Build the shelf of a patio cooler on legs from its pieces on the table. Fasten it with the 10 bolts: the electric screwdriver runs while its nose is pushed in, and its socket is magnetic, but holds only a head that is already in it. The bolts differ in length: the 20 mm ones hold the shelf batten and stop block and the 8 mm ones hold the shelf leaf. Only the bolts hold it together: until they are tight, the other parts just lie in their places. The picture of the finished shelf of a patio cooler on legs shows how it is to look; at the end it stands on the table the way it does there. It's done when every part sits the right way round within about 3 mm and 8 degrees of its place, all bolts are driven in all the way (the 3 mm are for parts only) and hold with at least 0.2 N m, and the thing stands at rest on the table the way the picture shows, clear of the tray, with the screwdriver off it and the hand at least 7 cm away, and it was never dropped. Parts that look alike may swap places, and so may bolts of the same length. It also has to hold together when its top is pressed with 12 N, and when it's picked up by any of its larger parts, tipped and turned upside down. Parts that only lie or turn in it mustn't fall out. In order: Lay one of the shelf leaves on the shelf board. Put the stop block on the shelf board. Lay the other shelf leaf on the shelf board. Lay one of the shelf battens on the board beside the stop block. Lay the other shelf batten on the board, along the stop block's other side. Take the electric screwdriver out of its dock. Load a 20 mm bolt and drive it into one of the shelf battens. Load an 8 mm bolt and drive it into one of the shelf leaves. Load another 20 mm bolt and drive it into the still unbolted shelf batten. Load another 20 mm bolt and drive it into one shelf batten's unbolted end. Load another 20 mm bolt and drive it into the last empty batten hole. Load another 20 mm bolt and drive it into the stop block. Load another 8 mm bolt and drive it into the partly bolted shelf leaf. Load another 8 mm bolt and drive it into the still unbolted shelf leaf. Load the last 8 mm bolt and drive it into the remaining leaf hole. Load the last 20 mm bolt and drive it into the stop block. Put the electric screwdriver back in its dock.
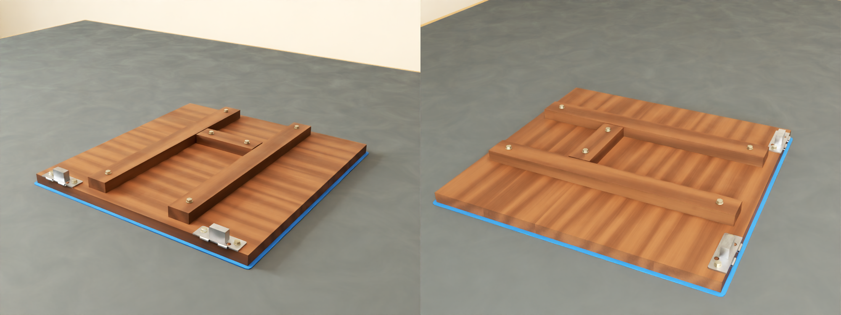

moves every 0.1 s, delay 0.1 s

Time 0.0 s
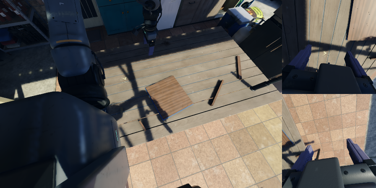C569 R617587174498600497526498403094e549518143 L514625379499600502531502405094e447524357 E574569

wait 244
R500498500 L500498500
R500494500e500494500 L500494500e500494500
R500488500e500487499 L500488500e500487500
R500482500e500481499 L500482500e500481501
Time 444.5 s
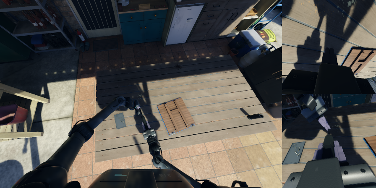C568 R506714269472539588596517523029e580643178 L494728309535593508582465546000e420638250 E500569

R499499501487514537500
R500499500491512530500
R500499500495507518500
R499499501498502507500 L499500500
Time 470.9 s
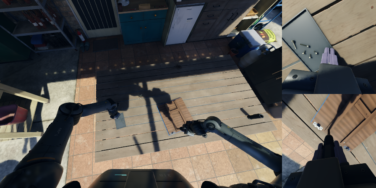C568 R587706254504600501537497593029e639601214 L435748283492598480409501542002e412618272 E500569

hold
hold
hold
hold
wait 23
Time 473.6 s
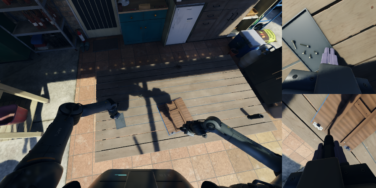C568 R587706254504600501537497593029e639601214 L435748283492598480409501542002e412618272 E500569

hold
hold
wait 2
L501497500
L501487500
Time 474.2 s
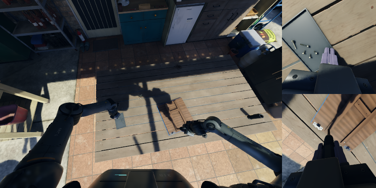C568 R587706254504600501537497593029e639601214 L436747282492598480409501542002e412617272 E500569

L503479502501495501500
L507480504502484501500
L512486505502475502500
L513492506502471502500
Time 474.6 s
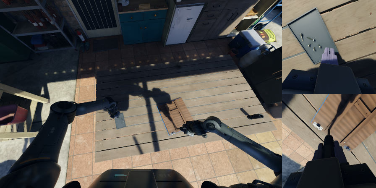C568 R587706254504600501537497593029e639601214 L438740284494598482404499527002e407613273 E500569

L515495507502470503500
L514496507502469503500
L515497507502468503500
L514497506502468504500
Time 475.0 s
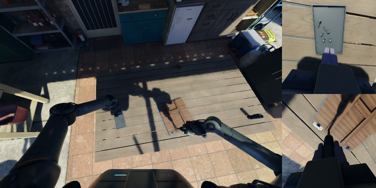C568 R587706254504600501537497593029e639601214 L447737288499599483404494474002e407616270 E500569

L515497506501469504500
L515497506501469503500
L514497506500469504500
L514497507499469504500
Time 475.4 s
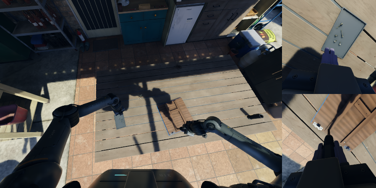C568 R587706254504600502537497593029e639601214 L454736291501599484427490432002e409620269 E500569

R500500500 L515497507499468504500
R500492500 L514497507499468504500
R498485505502500501500 L515497507499469503500
R494479516507501503500 L516497507498469503500
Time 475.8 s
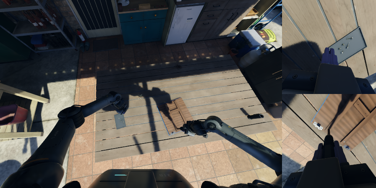C568 R587703255504600503537496593029e640599214 L461735295503599484468485406002e414623268 E500569

R489479525512501505500 L516497507498470503500
R483484529516501507500 L515497505498473502500
R478491528517501508500 L512498503498476502500
R474496527518501508500 L510498505498478501500
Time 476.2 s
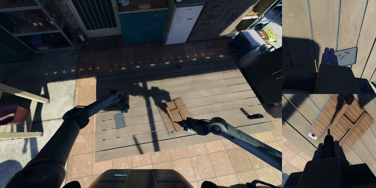C568 R580697266494597524540480589029e642594212 L467733299506598482510482402002e418625267 E500569

R471499522518501507500 L510498505498480501500
R468502515517501507500 L509498504497481501500
R466504509516502507500 L510498504497480500500
R465505506516502507500 L511497505498478500500
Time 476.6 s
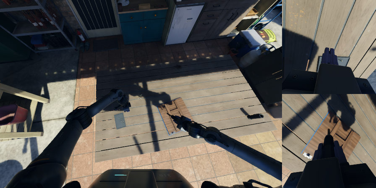C568 R566698274485587548545463581029e639601207 L471732301511598481540478411002e421627267 E500569

R462506503517501506500 L512498506498476501500
R458508499517501506500 L513498507497474500500
R455509496517502506500 L514497508497472500500
R452510493517502506500 L515497507496470500500
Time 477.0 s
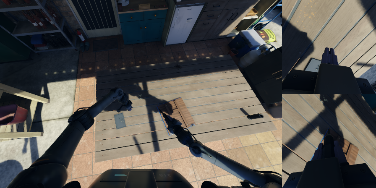C568 R548702275479570568551448569029e627619196 L476731305518597483572475435002e423629265 E500569

R451511489516501506500 L516497507496469499500
R451511486515501505500 L516496508497469498500
R451511484514501505500 L516496508497469498500e497507490
R453512482513501505500 L516497509497468498500
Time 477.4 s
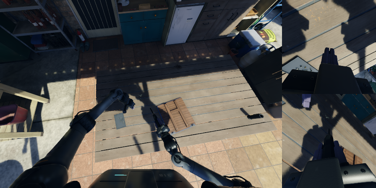C568 R527708269476551583556438555029e607635186 L482730308526596488593471477002e423632261 E500569

R457512485511501504500 L516497510498468497500
R460513490509501503500 L515497510498469497500
R467512498507500502500 L514497510499470497500
R479509507504500502500 L515497509499472497500
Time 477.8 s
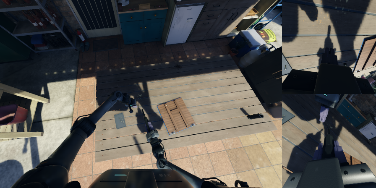C568 R510714266475537589560434545029e588643183 L487729312533594499592468523002e423637254 E500569

R491506509 L514501507499477497500
R497502506 L511506506500485498500
L507508503500492499500
L503504501
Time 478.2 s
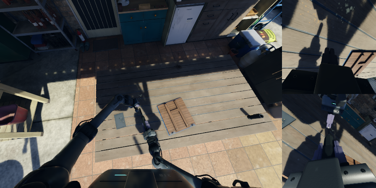C568 R507715268475537590561434544029e584644185 L492731314535593507582465546002e425640250 E500569

R500500500501500500500
hold
R500499500
hold
hold
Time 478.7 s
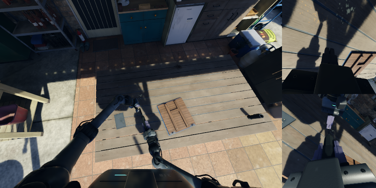C568 R507715268475536590561434544029e584644185 L492731314536593507582465546002e425640250 E500569

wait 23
L502498495
L504496490
L503496491
L501498495
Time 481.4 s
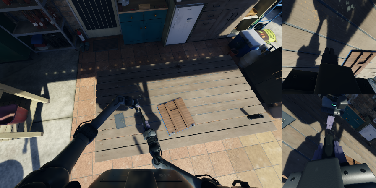C568 R507715268475536590561434544029e584645185 L493730311536593507582465546002e424641248 E500569

L501498498
hold
L500499499
hold
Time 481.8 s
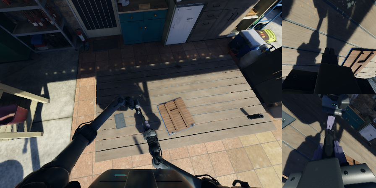C568 R507715268475536590561434544029e584644185 L494729310536593507582465546002e424641247 E500569

hold
L500500501
hold
hold
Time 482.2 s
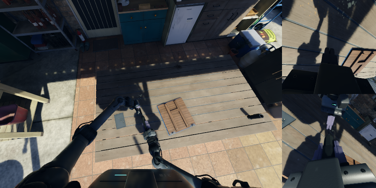C568 R507715268475536590561434544029e584644185 L493729310536593507582465546002e424641247 E500569

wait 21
L501500499
L501499498
L501499497
L501498497e497499500
L501498497
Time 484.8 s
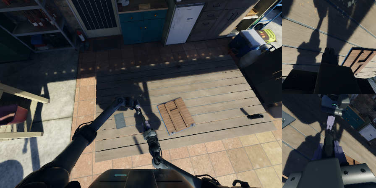C568 R507715268475536590561434544029e584644185 L494728309535593507582465546002e423641247 E500569

L502498496
L502499495
hold
R500500503497503509500
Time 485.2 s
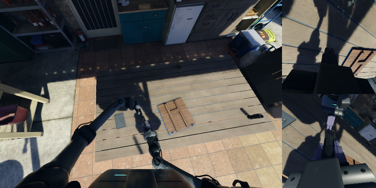C568 R507715268475536590561434544029e584644184 L494728309535593508582465546002e422641246 E500569

R500500503493508521500
R499500502490512531500
R499500502487515538500
R498500502486517542500
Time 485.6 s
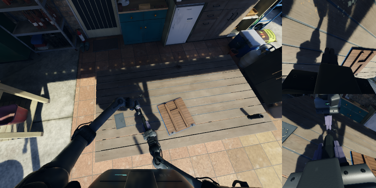C568 R507715268474537589585465540029e582643180 L494728309535593508582465546002e422641246 E500569

R499500503486517543500
R499500503486517543500
R499499503486517543500
R499499502487516538500
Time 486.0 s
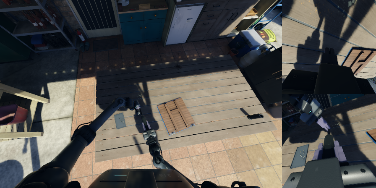C568 R506713268472539588595523520029e579642175 L494728309535593508582465546002e422641246 E500569

R499499502490513531500 L502500497
R499500502494508520500
R499499502
R499499501500501502500
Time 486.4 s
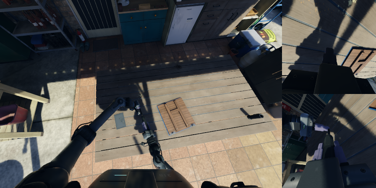C568 R506712269471539587576565496029e574641170 L494728308535593508582465546000e422641246 E500569

hold
hold
R500499502
L501500499
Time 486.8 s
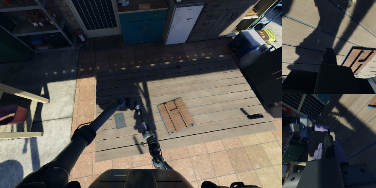C568 R506712269471539587575566495029e574641170 L494728308535593508582465546000e422641246 E500569

hold
hold
hold
hold
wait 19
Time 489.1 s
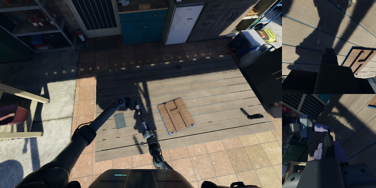C568 R506712269471539587575566496029e574641170 L494728308535593507582465546002e422641246 E500569

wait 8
L501501499500500500514
L501501499500500500508
hold
hold
hold
hold
hold
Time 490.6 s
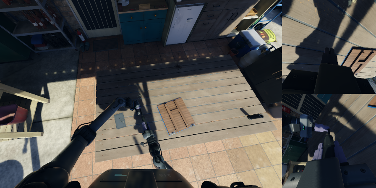C568 R506712269471540587575566495029e574641170 L494728308535593508582465546002e422641246 E500569

hold
R499498499 L501498499500501500500
R503495493500498500500e512497498 L497493497500504500500
R508492488499496500500 L491490494500507501500
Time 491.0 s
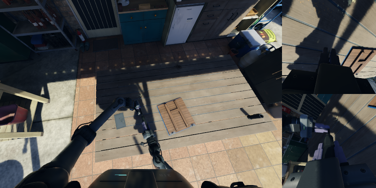C568 R506711268470540587575566496029e576640169 L494727308536593507583465544010e422641246 E500569

R518491497495488498500 L486494491500515503500
R524491511491480496500 L484501488501524504500
R531489523490476493500 L484504489502529504500
R532490524489474491500 L482505486502530505500
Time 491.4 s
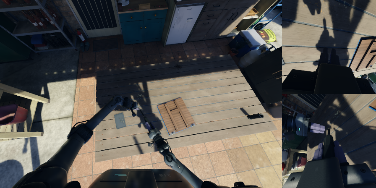C568 R516707270452552571579561508029e600635177 L488726303531595498594469514010e418638250 E500569

R531490522490474491500 L482505486502529505500
R531489522491475490500 L483504487503528504500
R531490523492476489500 L483504488503528503500
R532492522493476489500 L482504488503528503500
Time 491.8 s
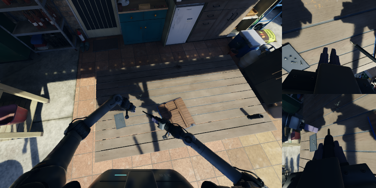C568 R529704279440569540580551531029e621627200 L481728297523597490592476471010e415635253 E500569

R534492523494476488500 L482504488504528503500
R535490524495475487500 L482504487504528502500e489492505
R537490526496474486500 L482505487504529502500
R539489528497474485500 L481505488505530501500
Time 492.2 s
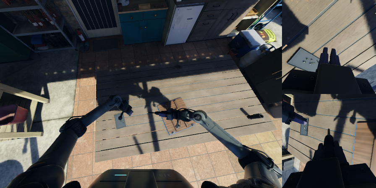C568 R545700288445583511572540557029e626620223 L474730292514598489571482432010e410632255 E500569

R539488528499474485500 L481505487505531501500
R538487527501473485500 L481505487505531500500
R539488528502473485500e492481547 L482505488505530499500
R539488529503473485500e494472546 L482505488505530499503
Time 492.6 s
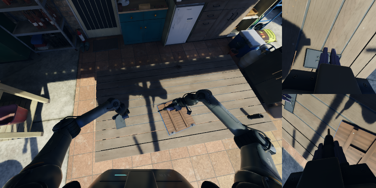C568 R563696299465594493551525582029e622614245 L466732286509599491533488406010e403629254 E500569

R540488530505473486500e496467541 L482506487505531498503
R540488530507473486500e497465534 L484506487505531497503
R540489530508473487500e498467527 L484506487505530497503
R538489530509474488500 L484506488504529497496
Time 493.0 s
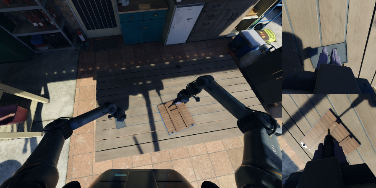C568 R581692311489599493516509598029e621600260 L459735279510599494486496401013e396625253 E500569

R535492527509477490500 L485507488503528496500
R530498523508480492500 L487509489503524496500
R519506515505487495500 L491514493502515498500
R508511507502494498500 L496516497500507499500
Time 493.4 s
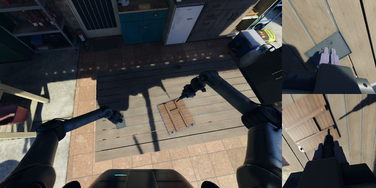C568 R594692321502600502487498599029e621596262 L453739274512599494453501412007e392624251 E500569

R501509502501498499500 L499510500
L500503500
hold
hold
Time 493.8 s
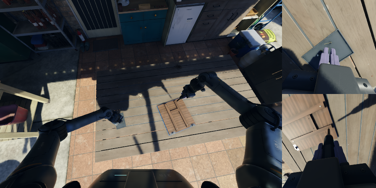C568 R594694322503600503486497599029e620597262 L453742274513599494451501413007e393625252 E500569

hold
hold
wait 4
R501499500
hold
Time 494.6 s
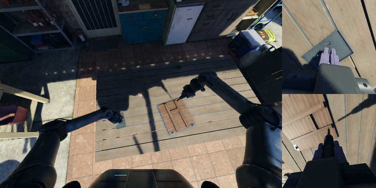C568 R594694322503600503486497599029e620597262 L453742274513599494451501413007e393625252 E500569

hold
hold
hold
hold
hold
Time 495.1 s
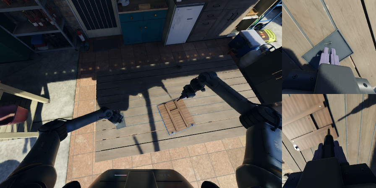C568 R595694322503600503486497599029e620597262 L453742274513599494451501413007e393625252 E500569

hold
hold
hold
hold
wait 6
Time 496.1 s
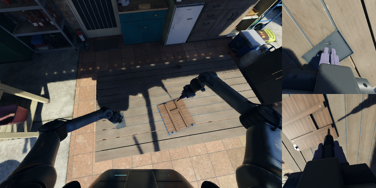C568 R595694322503600503486497599029e620597262 L453742274513599494451501413007e393625252 E500569

hold
hold
hold
hold
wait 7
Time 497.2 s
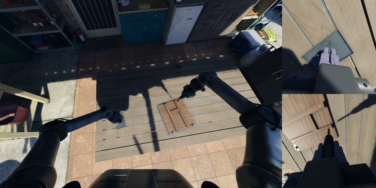C568 R595694322503600503486497599029e620597262 L453742274513599494451501413007e393625252 E500569

hold
hold
hold
hold
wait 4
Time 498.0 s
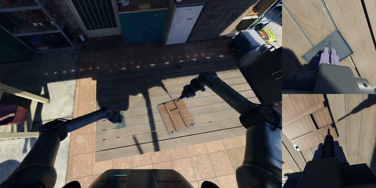C568 R595694322503600503486497599029e620597262 L453742274513599494451501413007e393625252 E500569

hold
hold
hold
hold
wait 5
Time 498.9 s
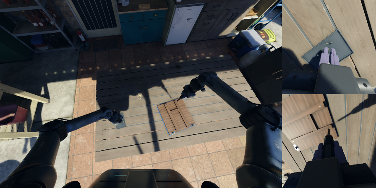C568 R595694322503600503486497599029e620597262 L453742274513599494451501413007e393625252 E500569

hold
R500500500 L500502501
R501505500 L500508501
R502510500 L500513501
R501512499 L500514500
R500509500 L501510501
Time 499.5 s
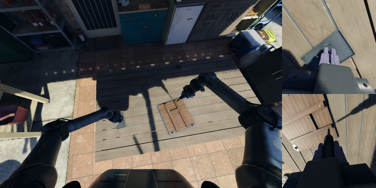C568 R595698321503600503486497599029e619599262 L453746274513599494451500413007e396627252 E500569

R501504500 L500505500
hold
hold
hold
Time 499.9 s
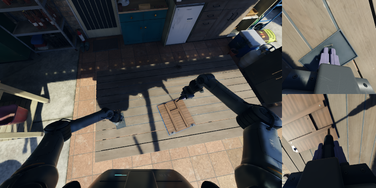C568 R595700321503600503486497599029e619600262 L453748274513599494451501413007e397627251 E500569

hold
hold
hold
hold
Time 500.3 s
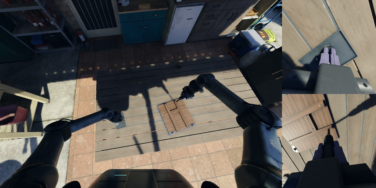C568 R595700321503600503486497599029e619599262 L453748274513599494451501413007e397627251 E500569

hold
hold
hold
hold
R500499501
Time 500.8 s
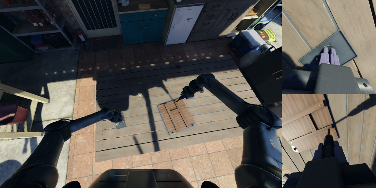C568 R595700321503600503486497599029e619599262 L453748274513599494451501413007e397627251 E500569

L501501500
R500499501 L501502500
L501503500500500500493
R500501501 L501502500
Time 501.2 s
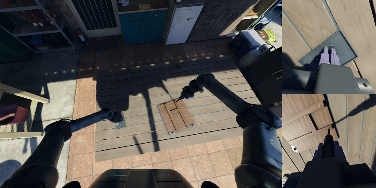C568 R595700322503600503486497599029e619600263 L453748274513599494451501413007e397628251 E500569

R500504501
hold
hold
hold
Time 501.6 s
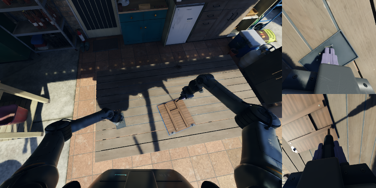C568 R595701322503600503486497599029e618600263 L453748274512599494451501413002e397628251 E500569

hold
hold
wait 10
R500500500
R501506500
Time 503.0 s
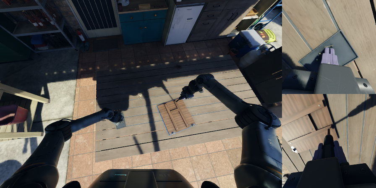C568 R595701322503600503486497599029e618600263 L453748274512599494451501413002e397628251 E500569

R501512499
R500513499
R500511500
hold
